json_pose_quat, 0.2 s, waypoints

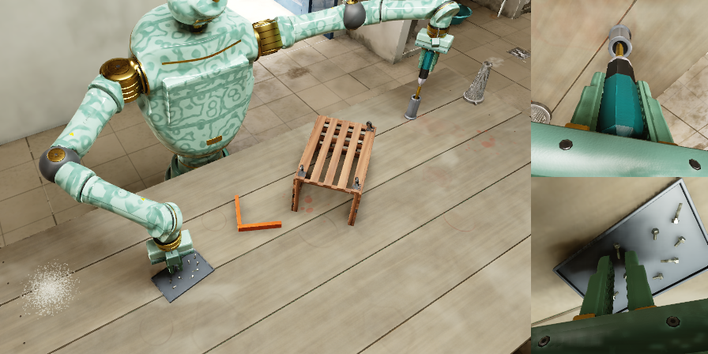R 532 -315 27, 0 0 -100, 21 98 0, 13. L 367 753 225, 0 0 -100, -90 -43 0, 29. Base. Camera 1196 -448 1038, -59 37 -72, 53 85 1
{"right": {"position": [0.532, -0.315, 0.027], "rotation": [0.000, 0.106, 0.994, -0.001], "gripper": 0.013}, "left": {"position": [0.367, 0.753, 0.225], "rotation": [0.001, -0.845, 0.534, 0.001], "gripper": 0.029}, "base": [0.000, 0.000, 0.000]}

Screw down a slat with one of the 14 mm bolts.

{"right": {"position": [0.532, -0.315, 0.026], "rotation": [0.000, 0.113, 0.994, 0.003]}, "left": {"position": [0.368, 0.752, 0.259], "rotation": [-0.001, -0.847, 0.532, 0.003], "gripper": 0.000}, "base": [0.000, -0.001, 0.000]}
